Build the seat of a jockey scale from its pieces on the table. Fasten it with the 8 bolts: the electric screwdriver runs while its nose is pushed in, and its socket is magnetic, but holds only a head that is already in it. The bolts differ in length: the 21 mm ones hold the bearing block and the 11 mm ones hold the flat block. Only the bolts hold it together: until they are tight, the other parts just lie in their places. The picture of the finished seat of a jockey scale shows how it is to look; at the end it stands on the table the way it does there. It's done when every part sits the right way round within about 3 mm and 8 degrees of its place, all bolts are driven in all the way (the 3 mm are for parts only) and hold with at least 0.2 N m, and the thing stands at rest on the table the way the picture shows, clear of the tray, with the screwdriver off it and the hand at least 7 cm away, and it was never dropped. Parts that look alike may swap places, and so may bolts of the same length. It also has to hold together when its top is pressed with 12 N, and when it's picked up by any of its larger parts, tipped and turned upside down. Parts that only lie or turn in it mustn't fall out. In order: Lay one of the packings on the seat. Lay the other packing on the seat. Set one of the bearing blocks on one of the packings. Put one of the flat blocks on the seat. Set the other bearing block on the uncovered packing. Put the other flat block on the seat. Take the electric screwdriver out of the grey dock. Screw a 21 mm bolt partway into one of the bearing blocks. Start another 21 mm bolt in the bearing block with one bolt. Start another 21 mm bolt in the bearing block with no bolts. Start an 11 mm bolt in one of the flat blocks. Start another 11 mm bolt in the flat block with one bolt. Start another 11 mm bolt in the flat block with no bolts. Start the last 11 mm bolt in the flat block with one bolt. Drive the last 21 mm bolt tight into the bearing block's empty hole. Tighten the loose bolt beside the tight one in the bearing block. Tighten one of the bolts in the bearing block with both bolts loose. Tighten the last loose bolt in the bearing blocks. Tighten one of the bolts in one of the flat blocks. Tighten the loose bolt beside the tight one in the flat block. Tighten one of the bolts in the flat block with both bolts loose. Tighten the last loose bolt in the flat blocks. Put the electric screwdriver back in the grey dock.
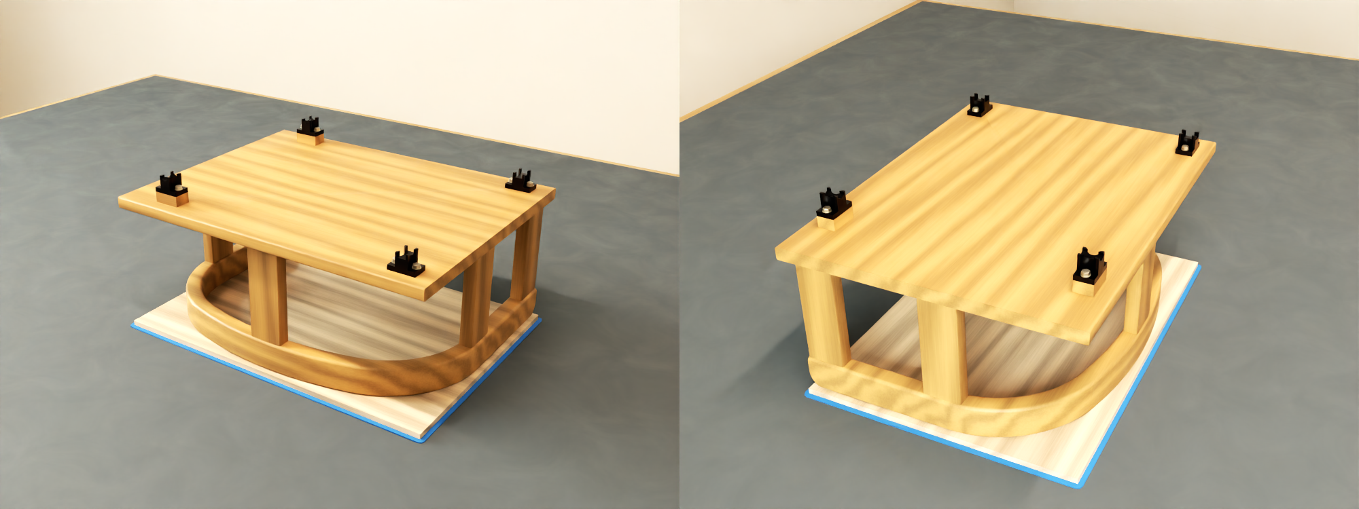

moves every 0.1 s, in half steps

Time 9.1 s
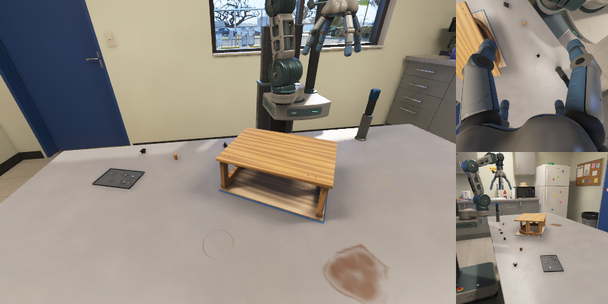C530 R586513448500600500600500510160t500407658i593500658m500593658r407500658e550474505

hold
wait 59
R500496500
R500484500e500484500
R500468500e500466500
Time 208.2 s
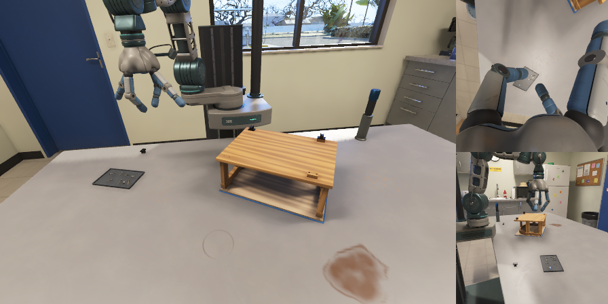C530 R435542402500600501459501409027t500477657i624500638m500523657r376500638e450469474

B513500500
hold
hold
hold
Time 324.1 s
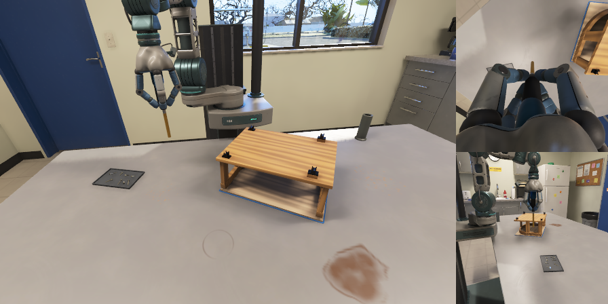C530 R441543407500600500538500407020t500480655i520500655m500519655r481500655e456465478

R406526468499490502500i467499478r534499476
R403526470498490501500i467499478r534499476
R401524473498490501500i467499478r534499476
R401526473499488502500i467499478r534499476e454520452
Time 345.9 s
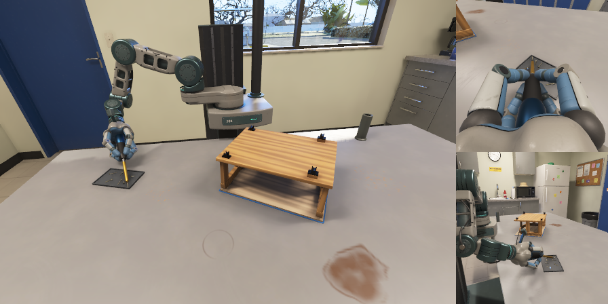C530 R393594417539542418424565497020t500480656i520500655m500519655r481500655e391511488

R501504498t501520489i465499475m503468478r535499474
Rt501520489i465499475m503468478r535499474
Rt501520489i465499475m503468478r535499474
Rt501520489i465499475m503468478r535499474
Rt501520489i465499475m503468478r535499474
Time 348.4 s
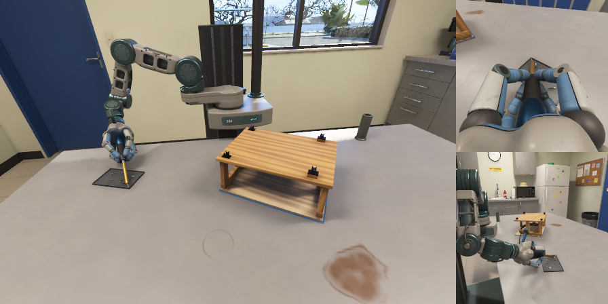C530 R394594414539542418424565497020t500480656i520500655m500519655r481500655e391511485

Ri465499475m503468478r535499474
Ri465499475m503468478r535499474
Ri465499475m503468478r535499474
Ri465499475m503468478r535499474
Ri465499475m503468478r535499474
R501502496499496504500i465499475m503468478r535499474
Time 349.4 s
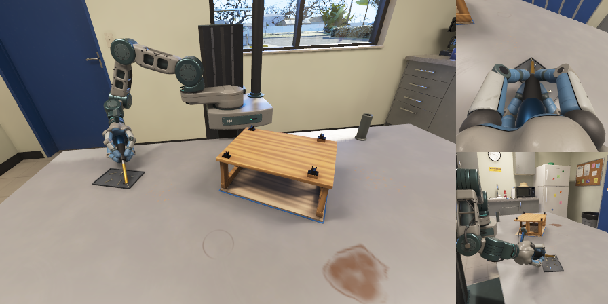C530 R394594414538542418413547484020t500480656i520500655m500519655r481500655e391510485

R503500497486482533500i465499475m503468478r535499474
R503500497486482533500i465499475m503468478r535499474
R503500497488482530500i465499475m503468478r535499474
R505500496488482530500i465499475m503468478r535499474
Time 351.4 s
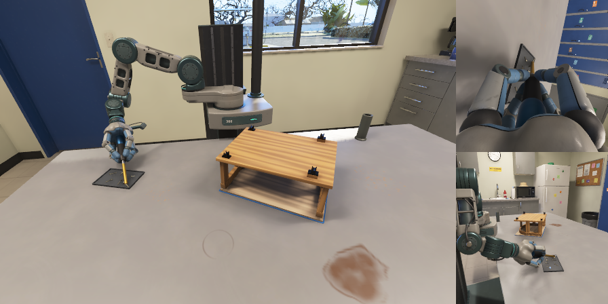C530 R394594413536543418448436443020t500480656i520500655m500519655r481500655e392510487

R507496496i465499475m503468478r535499474
R507494496i465499475m503468478r535499474
R507492496i465499475m503468478r535499474
R507490496i465499475m503468478r535499474
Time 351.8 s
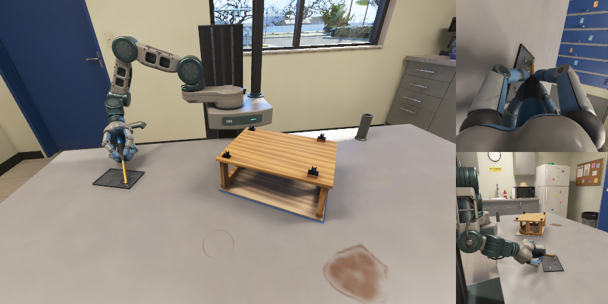C530 R394593413536544418448436443020t500480656i520500655m500519655r481500655e392509487

R505492496i465499475m503468478r535499474
R504494499i465499475m503468478r535499474
R502494501500498500500i465499475m503468478r535499474
R500494506i465499475m503468478r535499474
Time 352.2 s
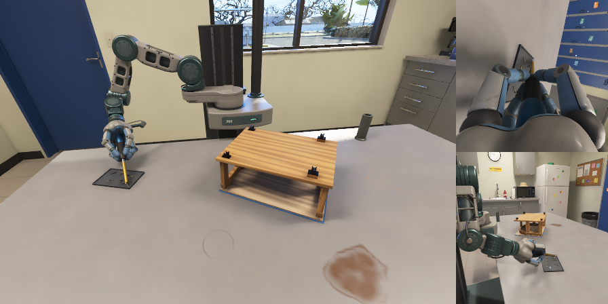C530 R395592413537545418449437442020t500480656i520500655m500519655r481500655e393507487

R497494511t501520488i465499475m503468478r535499474
R494490510500498500500t501520488i465499475m503468478r535499474
R497484503505498503500i465499475m503468478r535499474
R501472496514498506500i465499475m503468478r535499474
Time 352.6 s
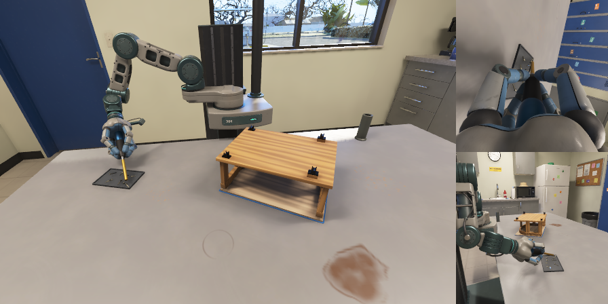C530 R394590415537547420450438440020t500480655i520500655m500519655r481500655e393505488

R503454489524498510500i465499475m503468478r535499474
R505446482531498514500i465499475m503468478r535499474
R507450473536500517500i465499475m503468478r535499474
R508456467536500517500i465499475m503468478r535499474
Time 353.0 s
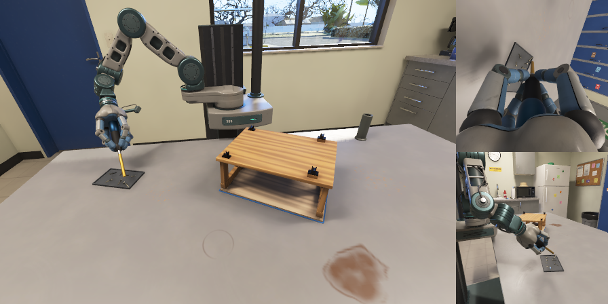C530 R395580411531568434456448426020t500480655i520500655m500519655r481500655e406487480

R508458462536500517500i465499475m503468478r535499474
R510460460536498517500i465499475m503468478r535499474
R513464457538500519500i465499475m503468478r535499474
R514466453538500519500i465499475m503468478r535499474
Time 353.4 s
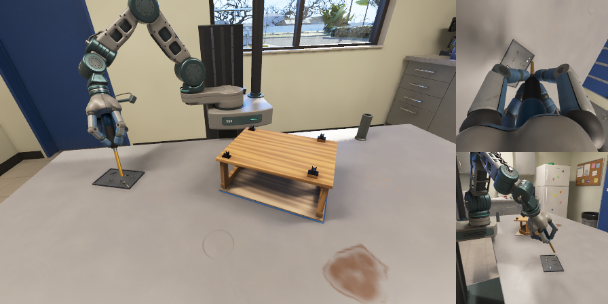C530 R397573403521587455462465414020t500480655i520500655m500519655r481500655e423476470

R516468452536500519500i465499475m503468478r535499474
R516472452536500517500i465499475m503468478r535499474
R515476450536500517500i465499475m503468478r535499474
R515480448536500519500t501520489i465499475m503468478r535499474
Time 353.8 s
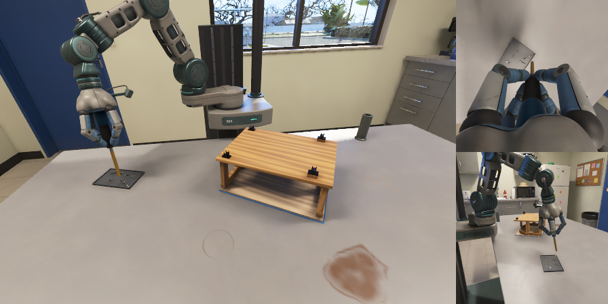C530 R400567393510597479466484408020t500481655i520500655m500519655r481500655e434473458

R515484450536500519500t501520489i465499475m503468478r535499474
R515486457531500516500i465499475m503468478r535499474
R510492468522500511500i465499475m503468478r535499474
R505496482512500507500i465499475m503468478r535499474
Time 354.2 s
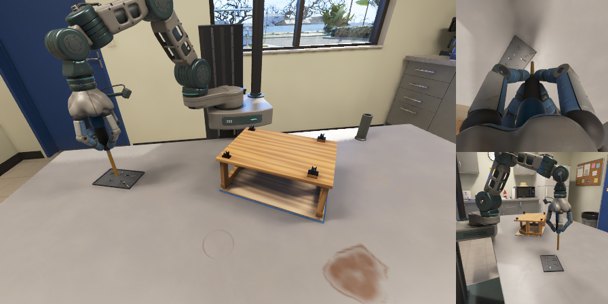C530 R402565386501600499466499406020t500481656i520500655m500519655r481500655e439475443

Ri465499475m503468478r535499474
R502498499502500501500i465499475m503468478r535499474
Ri465499475m503468478r535499474
Ri465499475m503468478r535499474
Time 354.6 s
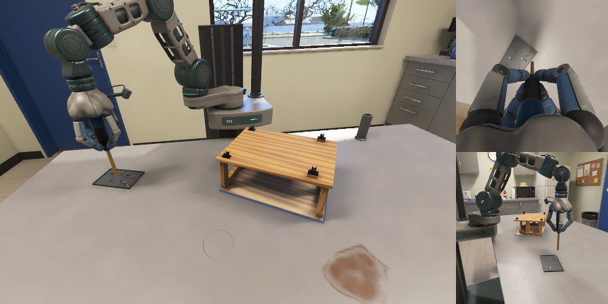C530 R402565385500600501466500406020t500481656i520500655m500519655r481500655e440476442

Rt501520489i465499475m503468479r535499475
Rt501520489i465499475m503468479r535499475
Ri465499475m503468478r535499474
Ri465499475m503468478r535499474
Ri465499475m503468478r535499474
Rt501520489i465499475m503468479r535499475
Rt501520489i465499475m504468479r535499475
Rt501520489i465499475m504468479
R500498500i465499475m504468478r535499474
Ri465499475m504468478r535499474
Rt501520489i465499475m504468479
R500498500t501520489i465499475m504468479
Rt501520489i465499475m504468479
Rt501520489i465499475m504468479
Rt501520489i465499475m504468479
Rt501520489i465499475m504468479
Rt501520489i465499475m504468479
Rt501520489i465499475m504468479
Rt501520489i465499475m504468479
Rt501520489i465499475m504468479
Rt501520489i465499475m504468479
Rt501520489i465499475m504468479
Rt501520489i465499475m504468479
Rt501520489i465499475m504468479
Rt501520489i465499475m504468479
Rt501520489i465499475m504468479
Rt501520489i465499475m504468479
Rt501520489i465499475m504468479
Rt501520489i465499475m504468479
Rt501520489i465499475m504468479
Rt501520489i465499475m504468479
Rt501520489i465499475m504468479
Rt501520489i465499475m504468479
Rt501520489i465499475m504468479
R500498500500504500500t501520489i465499475m504468479
R501500502500508500500t501520489i465499475m504468479
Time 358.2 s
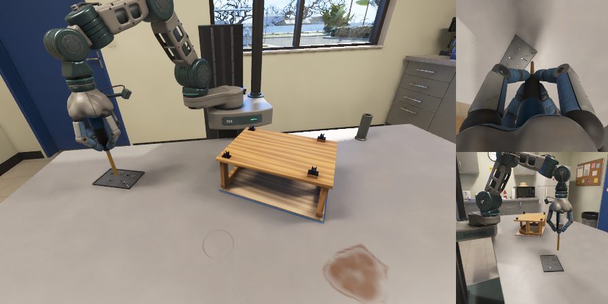C530 R402565385500600501465500406020t500481656i520500655m500519655r481500655e440476441

R502504506500526500500t501520489i465499475m504468479
R502508508500552500500t501520489i465499475m504468479
R503512512500574500500t501520489i465499475m504468479
R504516514500586500500t501520489i465499475m504468479
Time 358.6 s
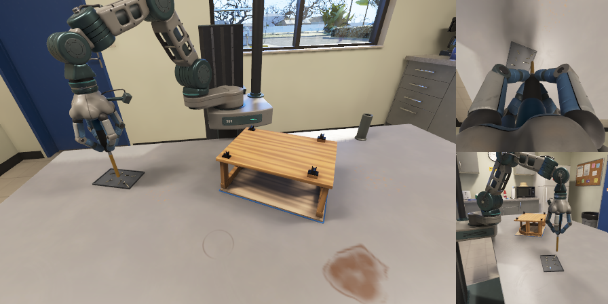C530 R402567387500600501435501424020t500481656i520500655m500519655r481500655e441475441

R502516516498592501500t501520489i465499475m504468479
R502516514500592500500t501520489i465499475m504468479
R502516514500582500500t501520489i465499475m504468479e501498502
R503516510500568500500t501520489i465499475m504468479
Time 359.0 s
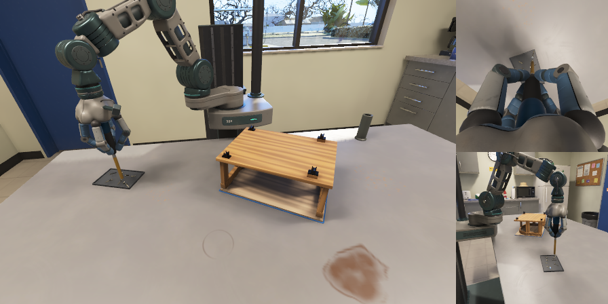C530 R403571390500600500402500481020t500481656i520500655m500519655r481500655e442474441

R501512510500544500500t501520489m504468479
R501508504500520500500t501520489m504468479
R502504501500506500500t501520489m504468479
Rt501520489m504468479
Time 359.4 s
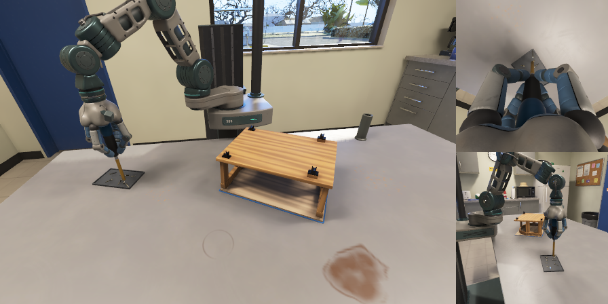C530 R403574391500600500400500502020t500481656i520500655m500519655r481500655e442474441

Rt501520489m504468479
Rt501520489m504468479
Rt501520489m504468479
Rt501520489m504468479
Rt501520489m504468479
Rt501520489m504468479
Rt501520489m504468479
Rt501520489m504468479
Rt501520489m504468479
Rt501520489m504468479
Rt501520489m504468479
Rt501520489m504468479
Rt501520489m504468479
Rt501520489m504468479
Rt501520489m504468479
Rt501520489m504468479
Rt501520489m504468479
Rt501520489m504468479
Rt501520489m504468479
Rt501520489m504468479
Rt501520489m504468479
Rt501520489m504468479
Rt501520489m504468479
Rt501520489m504468479
Rt501520489m504468479
Rt501520489m504468479
Rt501520489m504468479
Rt501520489m504468479
Rt501520489m504468479
Rt501520489m504468479r534500475
Rt501520489m504468479
Rt501520489m504468479
Rt501520489m504468479
Rt501520489m504468479
Rt501520489m504468479
R505498495t501520489m504468479
R509500489t501520489m504468479
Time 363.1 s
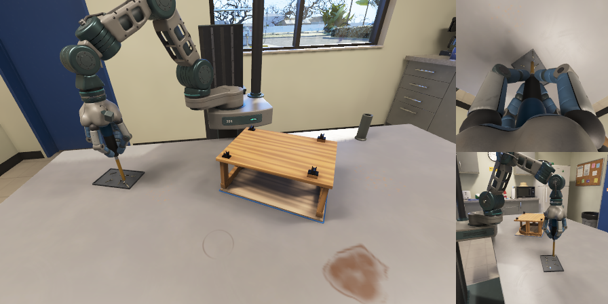C530 R403574391500600500400500502020t500481656i520500655m500519655r481500655e442474441

R518502481t501520489m504468479
R523504477t501520489m504468479
R516506483t501520489m504468479
R507506494t501520489m504468479
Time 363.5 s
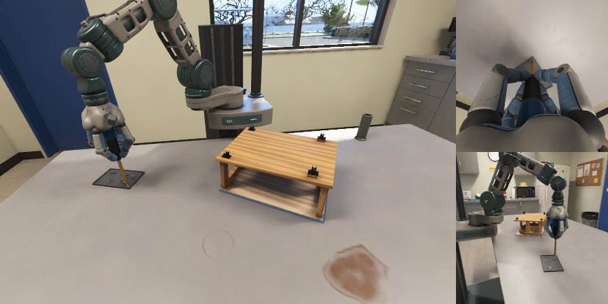C530 R407575387500600500400500502020t500481656i520500655m500519655r481500655e444475438

R502502499t501520489m504468479
Rt501520489m504468479
Rt501520489m504468479
R500498500t501520489m504468479
Rt501520489m504468479
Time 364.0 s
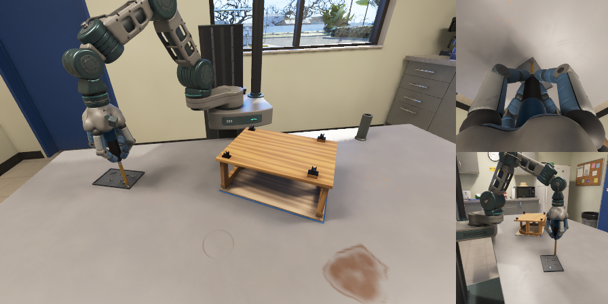C530 R407576386500600500400500502020t500481656i520500655m500519655r481500655e444475438

R500500500t501520489m504468479
R500502500t501520489m504468479
R500502500t501520489m504468479
R501502502t501520489m504468479
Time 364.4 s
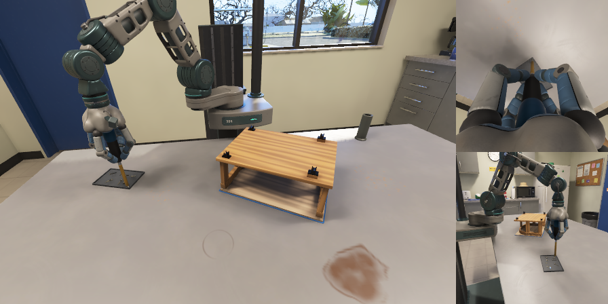C530 R407576386500600500400500502020t500481656i520500655m500519655r481500655e443475437

R501504502t501520489m504468479
R500504500t501520489m504468479
Rt501520489m504468479
R500504500t501520489m504468479
Rt501520489m504468479
Rt501520489m504468479
R500502500t501520489m504468479
Rt501520489m504468479
Rt501520489m504468479
Rt501520489m504468479
Rt501520489m504468479
Rt501520489m504468479
Rt501520489m504468479
Rt501520489m504468479
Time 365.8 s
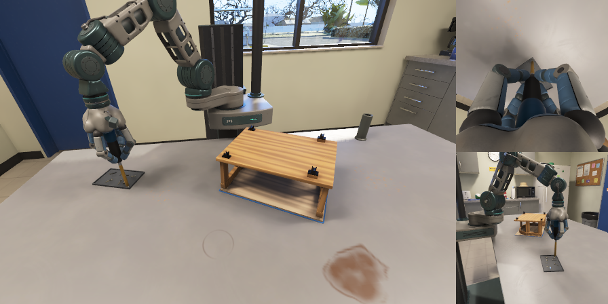C530 R407577386500600500400500502019t500481656i520500655m500519655r481500655e443475437

R502502499500510500500t501520489m504468479
R504502501501528502500t501520489m504468479
R506502498501540502500t501520489m504468479
R505502496500544500500t501520489m504468479
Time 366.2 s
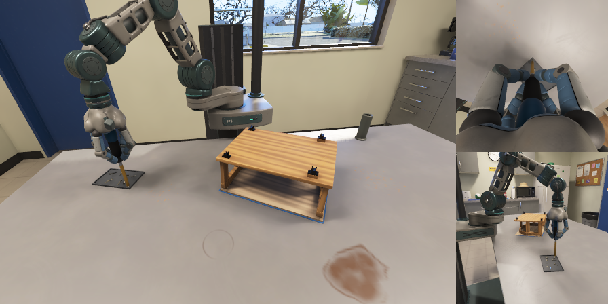C530 R408577386499600500402499519019t500481656i520500655m500519655r481500655e445475437

R505500495500534500500t501520489m504468479
R505496495500516500500t501520489m504468479
R503490495500504500500t501520489m504468479
R499484498t501520489m504468479
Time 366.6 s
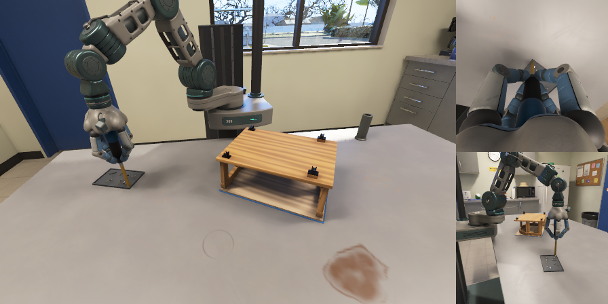C530 R409576385500600500406499534020t500481656i520500655m500519655r481500655e446475436

R497486503498500499500t501520489m504468479
R494490510493500496500t501520489m504468479
R490496524483500492500t501520489m504468479
R483496538474500486500t501520489m504468479
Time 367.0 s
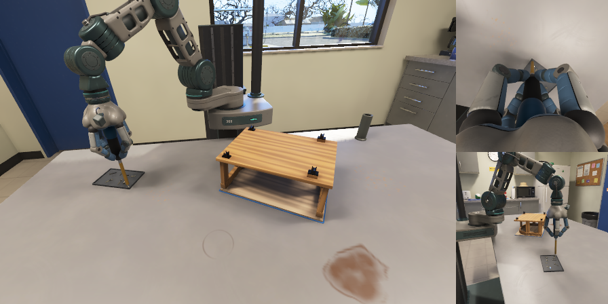C530 R408574387502600494406504534020t500481656i520500655m500519655r481500655e444473441

R478498549465500485500t501520489m504468479
R477500552462500481500t501520489m504468479
R478504549462500481500t501520489m504468479
R478508549462500481500t501520489m504468479
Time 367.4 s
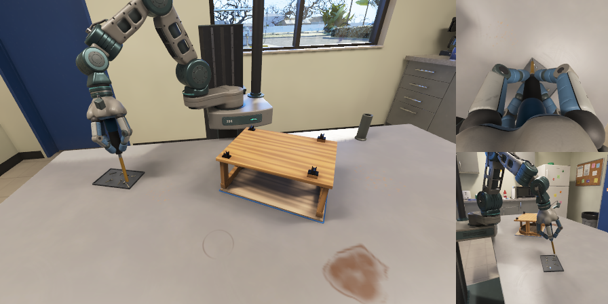C530 R403575397514594469408524531019t500481656i520500655m500519655r481500655e437472456

R480512549459500480500t501520489m504468479
R480518547459500480500t501520489m504468479
R479524545460500482500t501520489m504468479
R479530545462500481500t501520489m504468479
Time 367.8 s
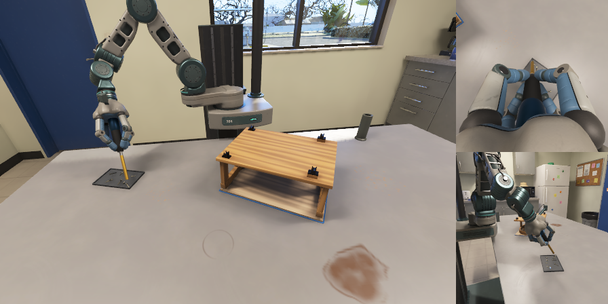C530 R400578406525578443412543521019t500481656i520500655m500519655r481500655e421477468

R481532543461500479500t501520489m504468479
R482536540459500480500t501520489m504468479
R483540538460500482500t501520489m504468479
R486542533462500483500t501520489m504468479
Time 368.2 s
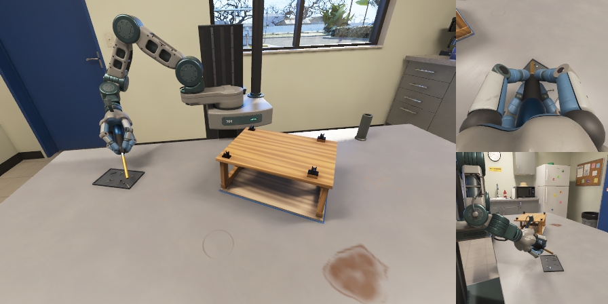C530 R396586414535554424420559505019t500481655i520500655m500519655r481500655e400494482

R490538524471502485500t501520489m504468479
R495528512481502491500t501520489m504468479
R500514506491500496500t501520489m504468479
R501504502t501520489m504468479
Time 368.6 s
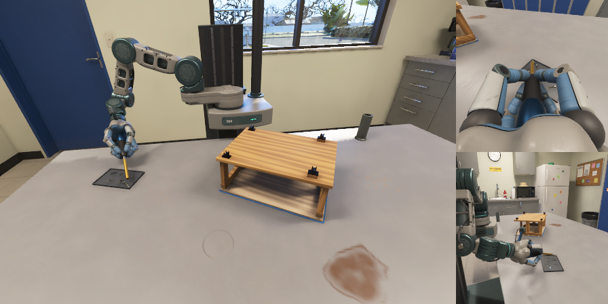C530 R395591417538539416424565495019t500481655i520500655m500519655r481500655e391510489

R500500500t501520489m504468479
Rt501520489m504468479
Rt501520489m504468479
Rt501520489m504468479
Rt501520489m504468479
Rt501520489m504468479
Rt501520489m504468479
Rt501520489m504468479
Rt501520489m504468479
Rt501520489m504468479
R500500500t501520489m504468479
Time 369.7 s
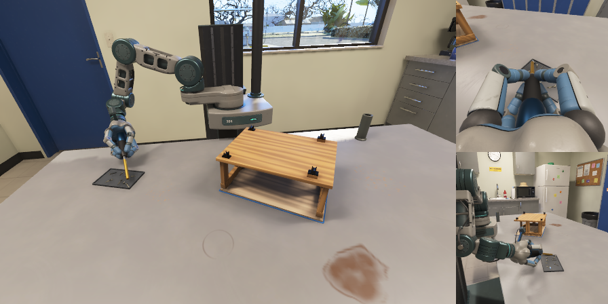C530 R394592417538539416424565496019t500481655i520500655m500519655r481500655e391510489

R501502498t501520489m504468479
R500504494t501520489m504468479
R502508491t501520489m504468479
R502508491t501520489m504468479
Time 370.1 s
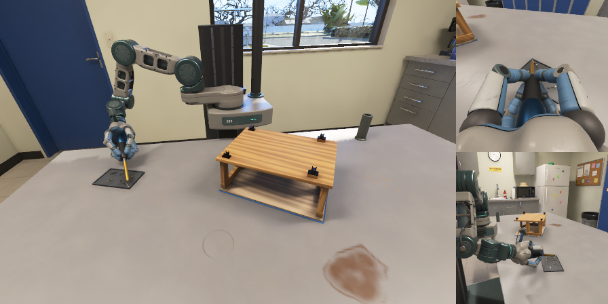C530 R395593416539539416424565495019t500481655i520500655m500519655r481500655e391512488

R500506492t501520489m504468479
R500506494t501520489m504468479
R500508494t501520489m504468479
R502506493t501520489m504468479
